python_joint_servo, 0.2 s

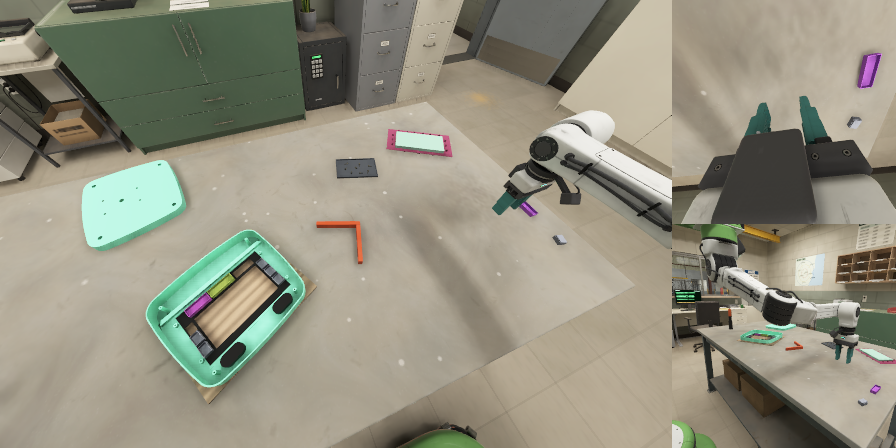R joints 88 68 -92 92 68 -89 4, 720 -407 853, 0 0 -100, 3 -100 0, 44. Torso joints 441. Base. Head -20 56. Camera 509 171 1350, 52 -19 -83, -34 -94 0
arm.servo_j([1.528, 1.179, -1.614, 1.612, 1.179, -1.546, 0.069])
arm.gripper.move(0.044)
torso.move(0.441)
base.move(0.000, 0.000, 0.000)
head.move(-0.347, 0.979)

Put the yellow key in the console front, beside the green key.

arm.servo_j([1.528, 1.179, -1.614, 1.613, 1.178, -1.546, 0.069])
base.move(0.002, -0.049, 0.000)
